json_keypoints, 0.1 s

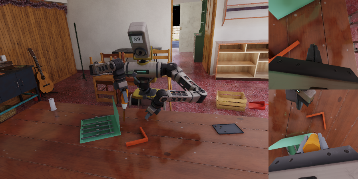R 503 -8 1003, -1 15 -99, 85 53 7, 33. L 387 91 827, -18 -50 -85, -95 30 2, 2. Base. Camera 1347 304 1417, -89 -27 -37, -26 96 -6
{"right": {"points": [504.2, -26.3, 1121.8, 480.9, -21.6, 1001.3, 525.3, 6.1, 1005.2]}, "left": {"points": [407.8, 150.9, 928.3, 376.4, 94.0, 826.9, 397.1, 87.4, 826.5]}, "base": [0.0, 0.0, 0.000]}

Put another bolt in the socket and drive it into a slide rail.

{"right": {"points": [465.6, -13.7, 1127.0, 439.7, -5.6, 1008.1, 473.8, 19.9, 1010.1]}, "left": {"points": [430.8, 137.3, 906.5, 376.1, 60.9, 831.2, 394.0, 51.0, 831.1]}}
